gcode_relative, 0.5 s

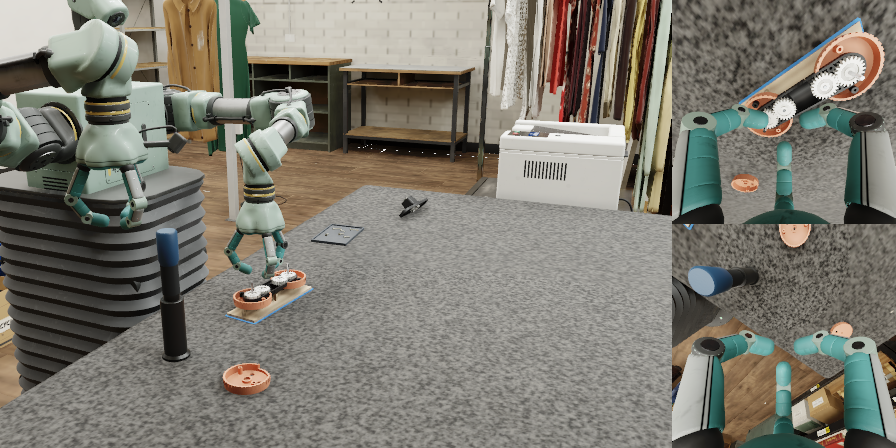R 450 -437 270, 0 0 -100, 17 -99 0, 25, tips 0 -21 133, 18 10 133, -18 10 132. L 478 -86 72, 1 -4 -100, 22 98 -3, 38, tips 0 27 132, 23 -14 133, -23 -13 133. Base. Camera 1103 -1154 555, -38 88 -30, 92 40 0

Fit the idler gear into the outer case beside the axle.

T2 G91 G1 X-0.5 Y0.5 Z13.4 A0.0 B0.0 C0.0 S38.0
